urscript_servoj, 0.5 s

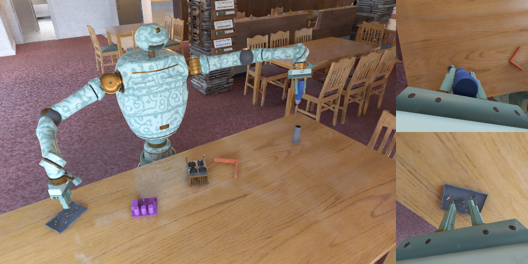R joints 31 74 -32 81 106 -96 -32, 412 -566 93, 0 0 -100, 87 -50 0, 30. L joints 120 70 -103 41 138 -106 -16, 488 671 338, 32 -12 -94, -34 -94 0, 32. Torso joints 320. Base. Camera 1409 -492 930, -74 42 -52, 50 86 -2
servoj([0.5332, 1.2960, -0.5587, 1.4187, 1.8479, -1.6723, -0.5507]) # right
rq_move(186) # right
servoj([2.0900, 1.2280, -1.7986, 0.7133, 2.4064, -1.8521, -0.2743]) # left
rq_move(181) # left
set_torso([0.320])
set_base([0.000, 0.000, 0.0000])

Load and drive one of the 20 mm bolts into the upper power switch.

servoj([0.6292, 1.1401, -0.5535, 1.1123, 1.7410, -1.6607, -0.7542]) # right
rq_move(225) # right
servoj([2.0940, 1.2307, -1.7986, 0.7195, 2.4032, -1.8531, -0.2705]) # left
rq_move(255) # left
